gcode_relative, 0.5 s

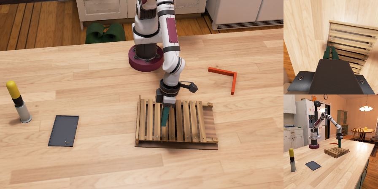R 475 -3 119, 15 -10 -98, -98 10 -16, 6. Camera 1131 -171 995, -67 9 -74, 13 99 0

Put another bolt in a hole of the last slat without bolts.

G91 G1 X22.2 Y99.5 Z-4.5 A-14.6 B7.4 C9.8 S4.3
